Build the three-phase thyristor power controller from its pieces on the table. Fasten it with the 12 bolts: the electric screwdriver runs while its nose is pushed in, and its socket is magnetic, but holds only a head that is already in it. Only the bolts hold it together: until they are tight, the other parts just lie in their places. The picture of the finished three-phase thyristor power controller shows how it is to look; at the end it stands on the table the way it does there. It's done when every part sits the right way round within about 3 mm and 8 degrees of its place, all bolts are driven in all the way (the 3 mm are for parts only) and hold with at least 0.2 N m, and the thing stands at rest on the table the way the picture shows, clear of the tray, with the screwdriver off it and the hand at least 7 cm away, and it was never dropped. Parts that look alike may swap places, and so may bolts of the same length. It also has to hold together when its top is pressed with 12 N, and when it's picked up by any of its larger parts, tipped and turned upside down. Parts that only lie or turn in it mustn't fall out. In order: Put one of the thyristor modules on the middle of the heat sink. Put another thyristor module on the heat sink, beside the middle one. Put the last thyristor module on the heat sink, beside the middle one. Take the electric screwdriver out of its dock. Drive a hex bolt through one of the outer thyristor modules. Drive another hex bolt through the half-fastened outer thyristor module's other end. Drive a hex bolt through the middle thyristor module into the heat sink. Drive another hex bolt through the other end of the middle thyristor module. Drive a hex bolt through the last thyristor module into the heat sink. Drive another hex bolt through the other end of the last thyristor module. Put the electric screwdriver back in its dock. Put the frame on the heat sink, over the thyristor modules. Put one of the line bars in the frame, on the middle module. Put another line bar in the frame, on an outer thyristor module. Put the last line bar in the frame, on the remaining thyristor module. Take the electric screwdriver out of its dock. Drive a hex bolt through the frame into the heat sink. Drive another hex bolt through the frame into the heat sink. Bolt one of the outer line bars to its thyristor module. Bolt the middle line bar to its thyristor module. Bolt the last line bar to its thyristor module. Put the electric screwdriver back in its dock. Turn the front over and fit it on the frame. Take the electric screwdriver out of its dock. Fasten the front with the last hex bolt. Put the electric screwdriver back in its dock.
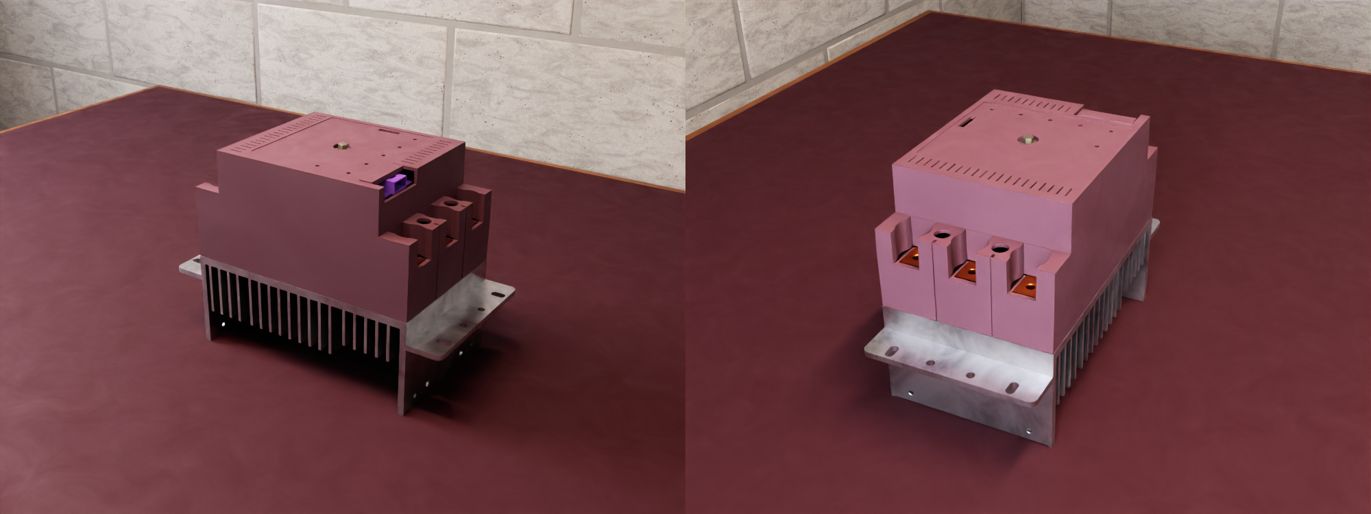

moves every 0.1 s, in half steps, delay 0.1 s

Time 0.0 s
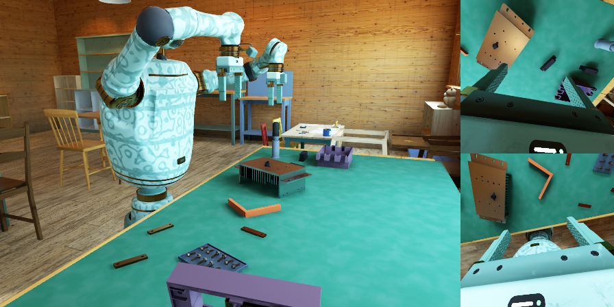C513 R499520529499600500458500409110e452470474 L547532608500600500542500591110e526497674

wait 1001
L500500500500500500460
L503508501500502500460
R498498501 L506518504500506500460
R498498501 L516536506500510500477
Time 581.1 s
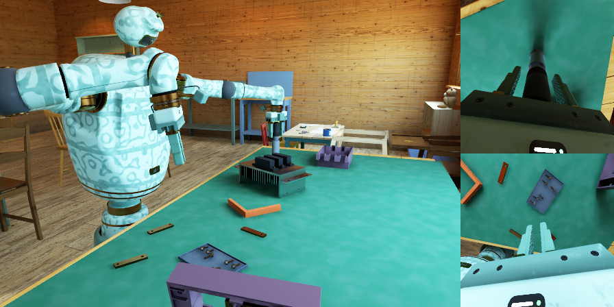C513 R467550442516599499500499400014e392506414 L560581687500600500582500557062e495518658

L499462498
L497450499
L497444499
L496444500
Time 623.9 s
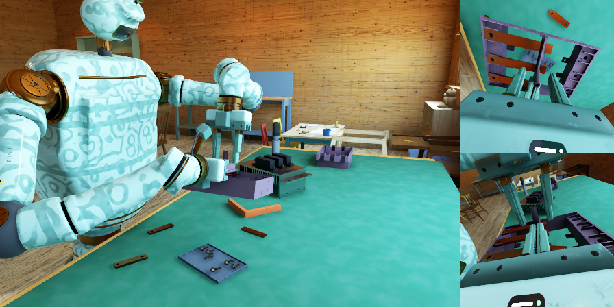C513 R492556455542521588590500457003e404560379 L494554459490598481590500457044e514520538

L498498501500500500460
L498498501500500500474
hold
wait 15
R498498501500500500514
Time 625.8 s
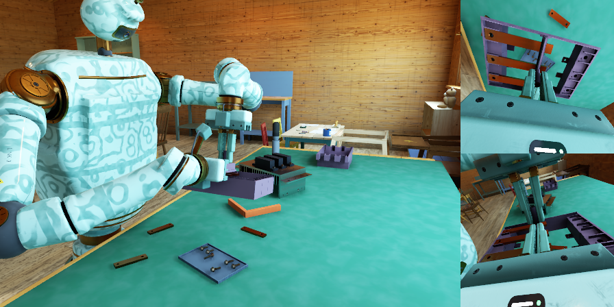C513 R492556455542521588590500457003e404560379 L494554459490598481590500457011e514520538

hold
hold
L498496501500500500500
R497500497
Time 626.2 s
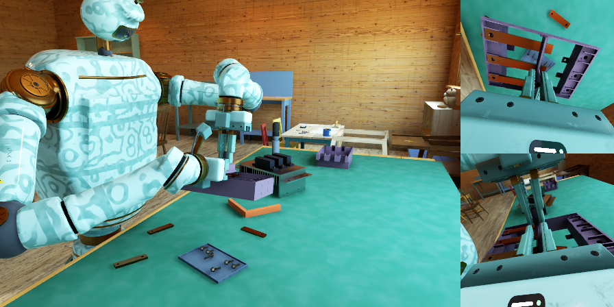C513 R492556455542521588590500457017e404560379 L494555459490598481590500457011e514520538

R494498492
R489494481 L500494500
R485492470
R479492461 L498494501
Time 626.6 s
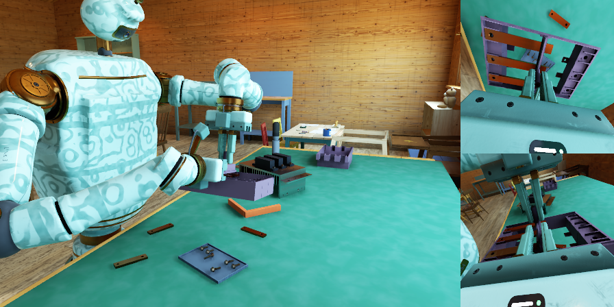C513 R491555452542521588590500457017e402559378 L494555459490598481590500457011e514520537

R474490455
R474488450
R476488449
R478488449496500506500e471466473 L501496506
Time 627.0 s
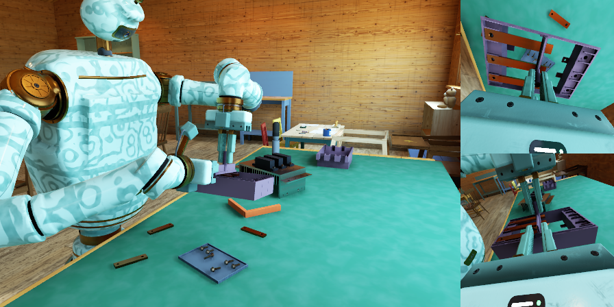C513 R486553441542521588590500457017e395556374 L494555459491598481590500457011e514520538

R479492446491504515500 L504496515500502500500
R479494446487510525500 L512496534501504497500
R480498448481514537500 L522496556501506497500
R480500448476518541500 L529498577501508497500e500506572
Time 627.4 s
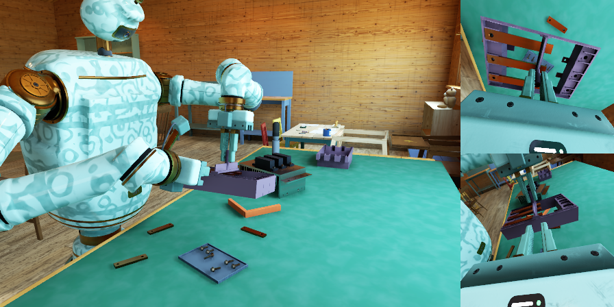C513 R481552429543534584587509452017e388546368 L496555464491598482589500455011e514520541

R481500450474522541500 L532500589503510497500
R480500448473524544500 L536500593505510496500
R476500445472528542500 L537500595505510496500
R476500443472530540500 L537500595503510497500e478504586
